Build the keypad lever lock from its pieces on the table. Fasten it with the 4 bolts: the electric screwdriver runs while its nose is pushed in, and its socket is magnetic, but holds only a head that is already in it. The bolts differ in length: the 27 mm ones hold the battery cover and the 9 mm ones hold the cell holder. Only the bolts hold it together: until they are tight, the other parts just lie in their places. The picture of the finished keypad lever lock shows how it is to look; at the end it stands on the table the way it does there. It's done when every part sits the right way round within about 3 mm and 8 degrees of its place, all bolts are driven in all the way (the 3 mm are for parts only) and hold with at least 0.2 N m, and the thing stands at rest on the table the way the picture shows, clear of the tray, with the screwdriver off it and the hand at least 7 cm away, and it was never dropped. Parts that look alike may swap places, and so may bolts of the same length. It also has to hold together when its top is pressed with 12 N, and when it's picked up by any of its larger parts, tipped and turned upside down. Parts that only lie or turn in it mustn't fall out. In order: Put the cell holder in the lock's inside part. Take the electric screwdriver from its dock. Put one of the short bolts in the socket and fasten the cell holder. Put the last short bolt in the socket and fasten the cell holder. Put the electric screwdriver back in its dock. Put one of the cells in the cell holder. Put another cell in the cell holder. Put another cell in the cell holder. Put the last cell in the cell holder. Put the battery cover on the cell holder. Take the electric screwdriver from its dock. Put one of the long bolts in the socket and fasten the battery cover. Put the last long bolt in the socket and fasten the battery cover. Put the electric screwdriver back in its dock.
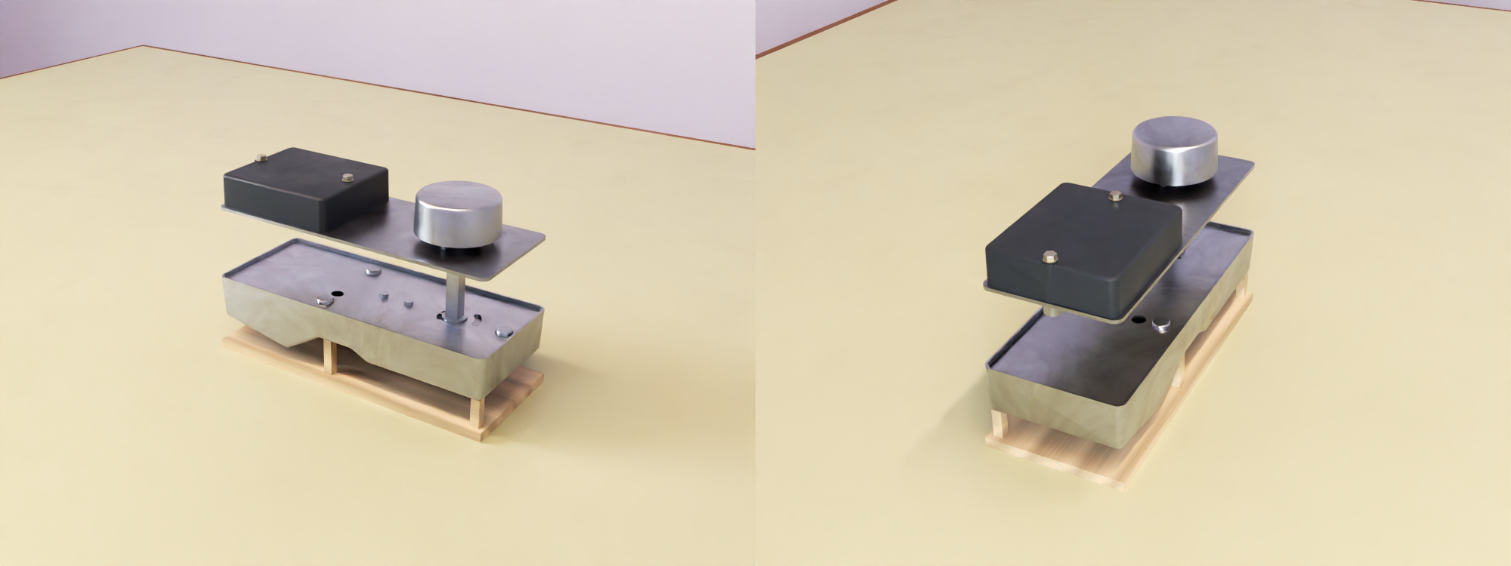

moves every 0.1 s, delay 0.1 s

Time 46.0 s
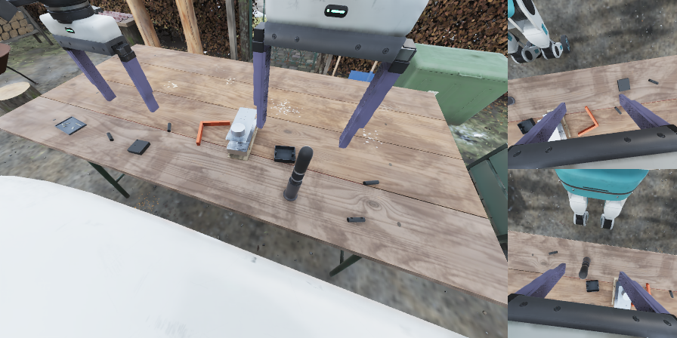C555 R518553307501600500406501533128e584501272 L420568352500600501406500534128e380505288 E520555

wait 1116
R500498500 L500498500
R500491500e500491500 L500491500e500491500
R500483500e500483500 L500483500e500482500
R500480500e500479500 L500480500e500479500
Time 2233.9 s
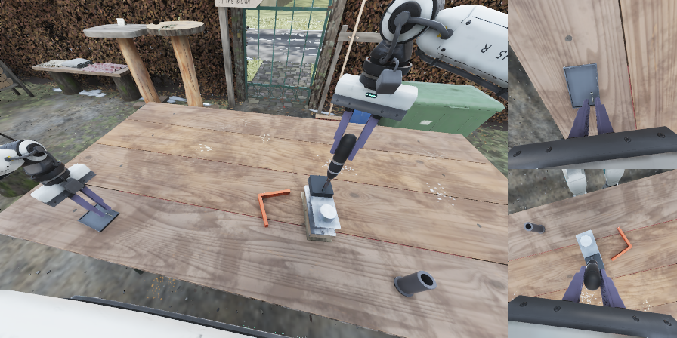C547 R552579335501600499417501555033e601528278 L365642329520598493534500594014e365550265 E509547

hold
hold
hold
hold
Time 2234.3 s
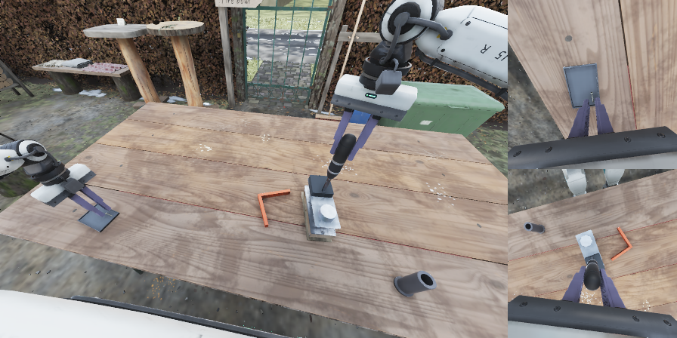C547 R552579335501600499417501555033e601528278 L365642329520598493534500594014e365550265 E509547

hold
R500506500
hold
hold
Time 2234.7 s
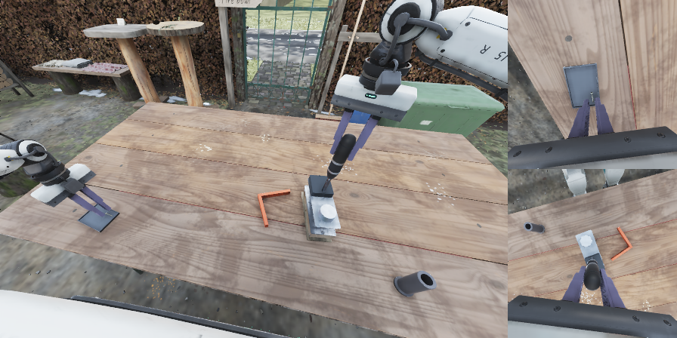C547 R552580335501600499417501555033e601528278 L365642329520598493534500594014e365550265 E509547

hold
hold
hold
R500506500
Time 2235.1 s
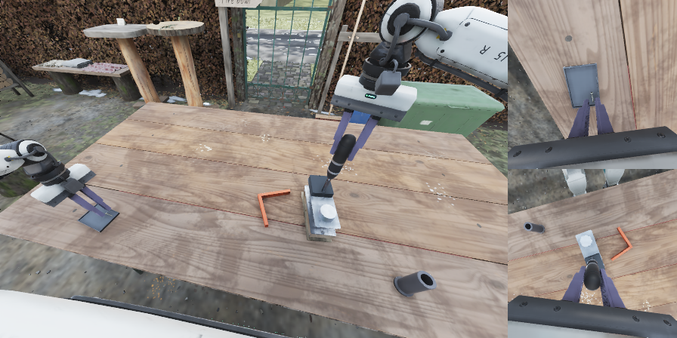C547 R552580335501600499417501555033e601528278 L365642329520598493534500594014e365550265 E509547

hold
hold
hold
hold
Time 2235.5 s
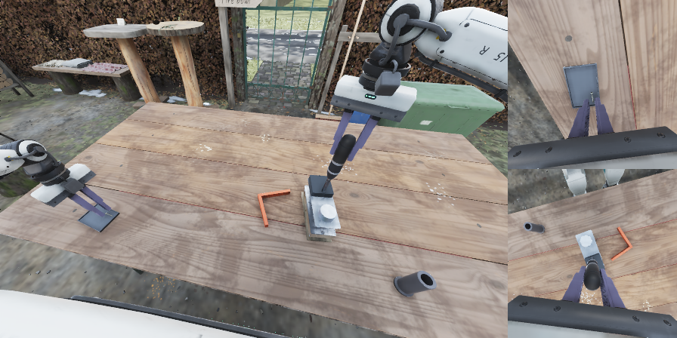C547 R552580335501600499417501555033e601528278 L365642329520598493534500594014e365550265 E509547

hold
R500506500
hold
hold
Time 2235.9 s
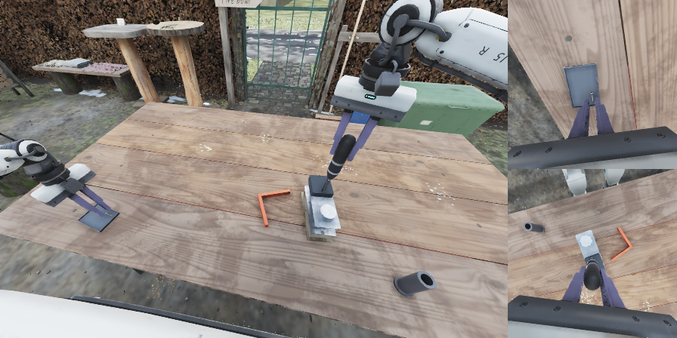C547 R552580335501600499416501555033e601528278 L365642329520598493534500594014e365550265 E509547

hold
hold
hold
hold
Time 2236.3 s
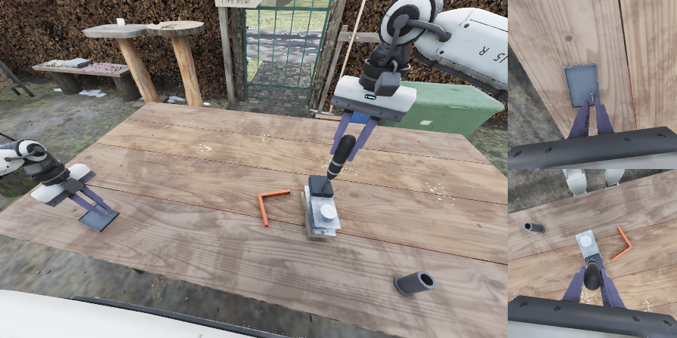C547 R552580335501600499417501555033e601528278 L365642329520598493534500594014e365550265 E509547

hold
hold
Re498531505
hold
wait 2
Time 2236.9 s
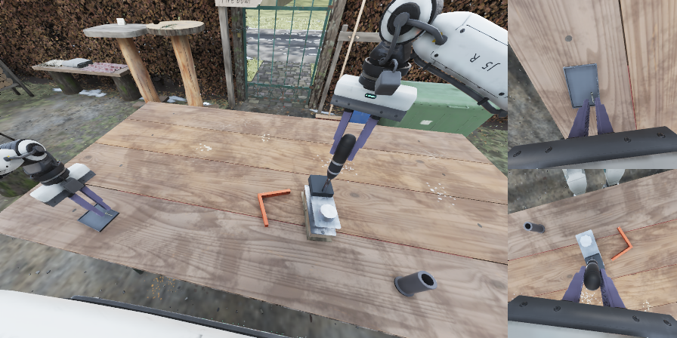C547 R553578331501600499417501555033e601533276 L365640325520598493534500594014e365548261 E509547

hold
hold
hold
hold
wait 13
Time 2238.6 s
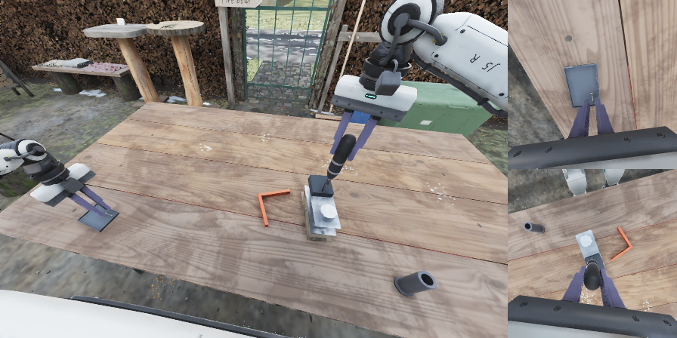C547 R553578331501600499417501555033e601534276 L365640325520598493534500594014e365548261 E509547

hold
hold
hold
hold
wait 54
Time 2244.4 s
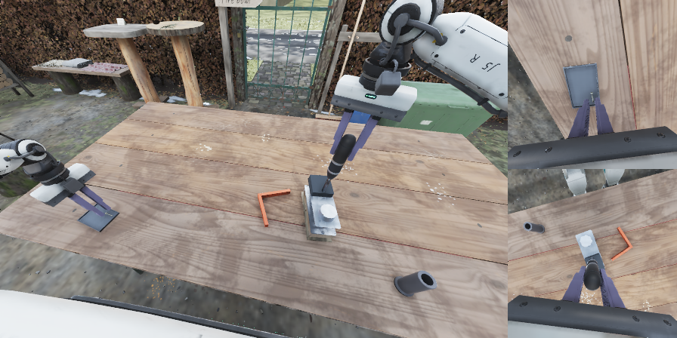C547 R553578331501600499417501555033e601534276 L365640325520598493534500594014e365548261 E509547

hold
hold
hold
hold
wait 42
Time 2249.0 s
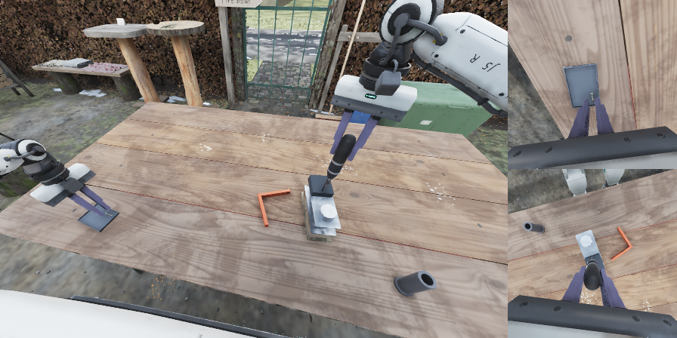C547 R553578331501600499417501555033e601534276 L365640325520598493534500594014e365548261 E509547

hold
hold
hold
hold
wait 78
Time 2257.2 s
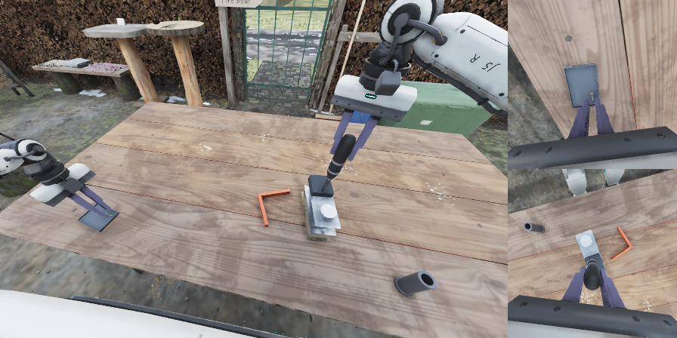C547 R553578331501600499417501555033e601534276 L365640325520598493534500594014e365548261 E509547

hold
hold
hold
hold
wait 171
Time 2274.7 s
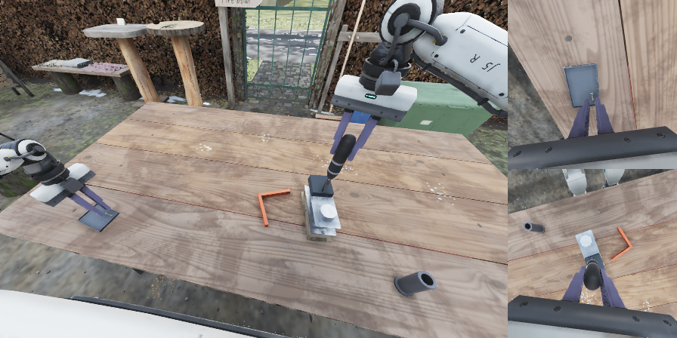C547 R553578331501600499417501555033e601534276 L365640325520598493534500594014e365548261 E509547

hold
L500501500500500500495
L500502500500500499500
L501503500499500498500
L501504501499500498500
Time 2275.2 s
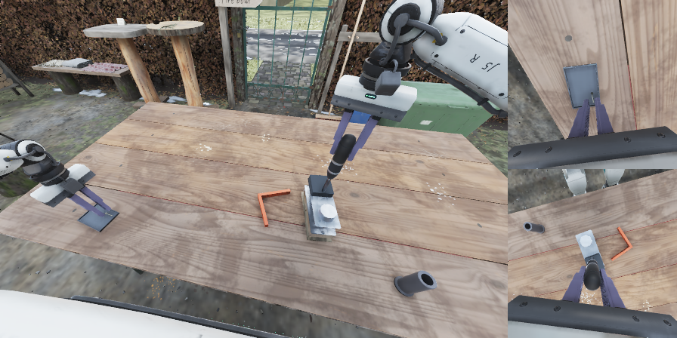C547 R553578331501600499417501555033e601534276 L365641325522597492534500594008e365549261 E509547

L500506501499500497500
L500506500499500497500
L501506500499500498500
L500506500499500499500
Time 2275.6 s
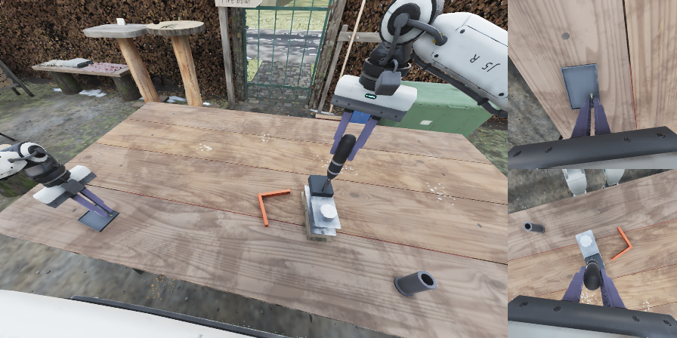C547 R553578331501600499417501555033e601534276 L365643325525596491534500594008e367551264 E509547

L500505500499500499500
L500505500
L500504500
L499504501
